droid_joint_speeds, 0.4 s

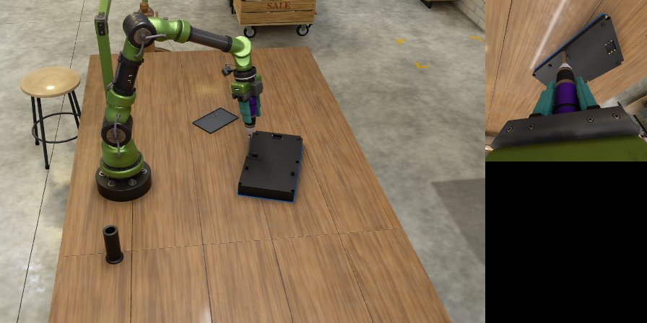R joints 3 12 18 103 -36 71 47, 405 50 960, 16 -16 -97, 71 71 0, 39. Camera 143 -1389 1902, 13 78 -61, 99 -14 3

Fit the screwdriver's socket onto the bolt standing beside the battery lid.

[-0.01, 0.02, 0.00, -0.03, -0.01, 0.01, 0.00, 0.69]
